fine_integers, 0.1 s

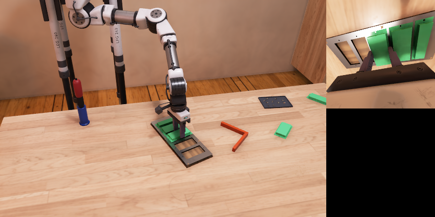R 737 355 39, 7 5 -100, -95 -30 -8, 42. Base. Camera 1696 79 894, -79 17 -59, 21 98 0
73738,35486,3935,-24653,18109,-480,4208,0,0,0

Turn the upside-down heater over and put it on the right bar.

73607,35363,3898,-24660,18123,-478,3210,-4,-4,0
